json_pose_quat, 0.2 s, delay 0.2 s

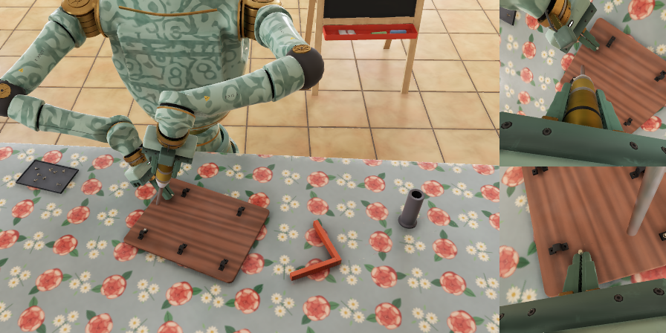R 420 6 25, 25 53 -81, 91 -42 0, 2. L 503 39 205, -12 -27 -96, -2 96 -27, 37. Base. Camera 1279 308 1012, -70 -6 -71, -8 100 -1
{"right": {"position": [0.420, 0.006, 0.025], "rotation": [0.166, -0.801, -0.513, -0.261], "gripper": 0.002}, "left": {"position": [0.503, 0.039, 0.205], "rotation": [0.058, 0.001, -0.989, 0.138], "gripper": 0.037}, "base": [0.000, 0.000, 0.000]}

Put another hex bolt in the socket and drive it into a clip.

{"right": {"position": [0.421, 0.006, 0.021], "rotation": [0.164, -0.802, -0.512, -0.259], "gripper": 0.000}, "left": {"position": [0.468, 0.095, 0.186], "rotation": [0.105, 0.002, -0.968, 0.230], "gripper": 0.027}}
